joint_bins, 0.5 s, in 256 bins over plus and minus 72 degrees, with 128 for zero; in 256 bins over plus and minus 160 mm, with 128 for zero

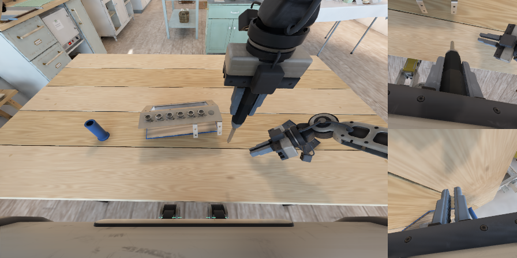R joints 39 75 -71 108 -59 52 -63, 323 -223 41, -6 72 -69, -92 23 32, 8. L joints 118 -4 -96 92 -62 82 89, 314 -107 280, 0 0 -100, -7 -100 0, 28. Torso joints 389. Base. Head 0 55. Camera 112 0 491, 57 0 -82, 0 -100 0

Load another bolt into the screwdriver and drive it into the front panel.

139 129 126 125 113 138 197 21 126 154 121 130 124 133 118 1 128 128 128 128 128 128
